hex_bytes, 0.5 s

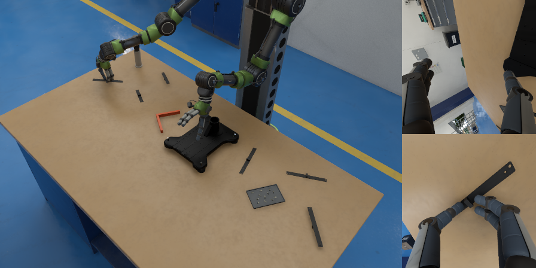R -542 1311 1752, 0 100 0, 76 0 -65, 20, tips 0 -19 146, 12 19 146, -12 17 146. L -28 1138 1146, -45 47 -76, 49 84 23, 126, tips 0 75 145, 12 -74 147, -12 -74 147. Base. Camera 1330, 1 71 70, 100 -2 0

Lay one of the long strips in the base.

800800800800800800F9080087B7FA8007948018007877FF800800800800800800000800800800800800800800800800800800800
